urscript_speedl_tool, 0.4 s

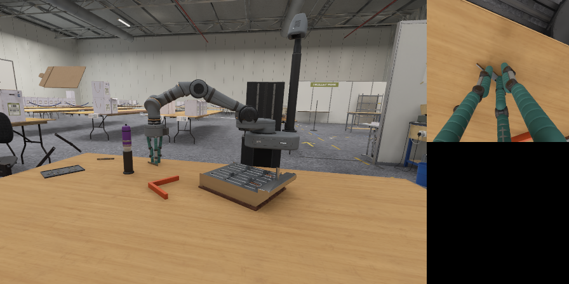R -297 311 1034, 0 100 1, 63 -1 78, 22. Base. Camera 1086, 0 19 98, 100 -2 0

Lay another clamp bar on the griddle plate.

speedl(in_tool([0.000, -0.001, -0.005, 0.00, 0.00, 0.00]), a=5)
rq_move(225)
set_base([0.000, 0.000, 0.000])
